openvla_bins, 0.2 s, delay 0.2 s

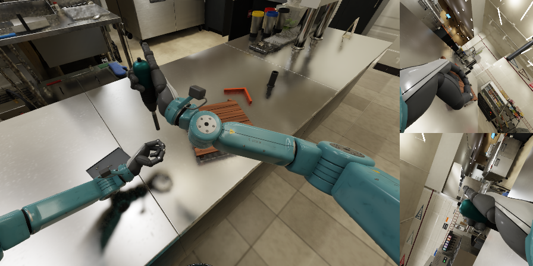R -174 -130 359, -91 -21 -35, -10 -72 69, 0, tips 66 97 78, 20 29 82, 5 25 66. L -114 64 580, 99 -11 -12, 0 75 -67, 0, tips 18 -41 106, 21 -52 107, 7 -45 63. Base. Head 0 48. Camera 591, 0 -67 -74

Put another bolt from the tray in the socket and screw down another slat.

128 128 128 128 128 128 0 128 128 128 128 128 128 128 128 128 128 128 128 128 128 128 0 128 128 128 128 128 128 128 128 128 128 128 128 128 128
